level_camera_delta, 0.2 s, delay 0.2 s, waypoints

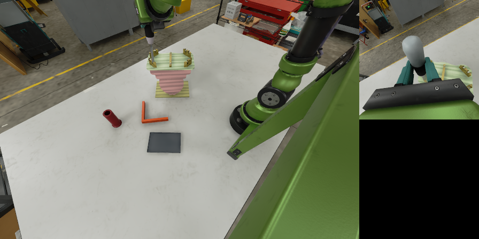R -108 180 503, -39 53 75, 90 8 42, 32. Camera 1291, 0 86 51, 100 0 0

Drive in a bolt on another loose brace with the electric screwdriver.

R500499500500500501490
